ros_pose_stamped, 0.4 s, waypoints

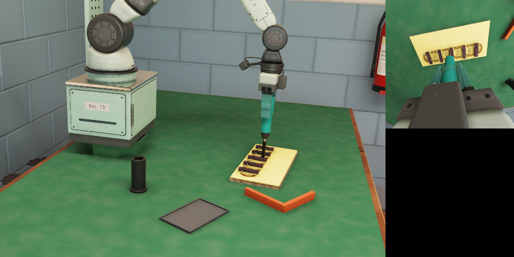R 481 12 169, -1 0 -100, -12 -99 1, 34. Camera 577 -1385 552, -21 93 -31, 97 24 4
pose: {position: {x: 0.4812, y: 0.0123, z: 0.1691}, orientation: {x: 0.998, y: -0.058, z: -0.004, w: 0.003}}
gripper: {position: 0.0340}

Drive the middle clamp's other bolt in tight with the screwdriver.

pose: {position: {x: 0.4812, y: 0.0119, z: 0.1639}, orientation: {x: 0.998, y: -0.063, z: -0.002, w: -0.001}}
gripper: {position: 0.0003}
